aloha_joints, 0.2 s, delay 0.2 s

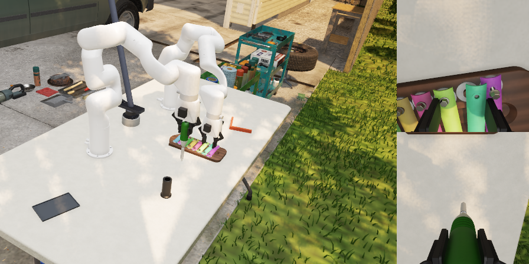R joints -7 -11 15 125 6 66 -87, 468 -256 250, -1 5 -100, 100 4 0, 35. L joints 17 25 19 119 -13 38 128, 476 32 44, 1 0 -100, 99 -12 1, 55. Camera 1058 -1475 1010, -35 80 -49, 88 46 12
[0.299, 0.431, 0.332, 2.077, -0.228, 0.655, 2.230, 0.62, -0.129, -0.198, 0.267, 2.181, 0.108, 1.159, -1.521, 0.40]

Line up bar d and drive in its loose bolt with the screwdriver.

[0.298, 0.435, 0.332, 2.076, -0.226, 0.656, 2.228, 0.59, -0.129, -0.199, 0.267, 2.179, 0.109, 1.162, -1.521, 0.29]
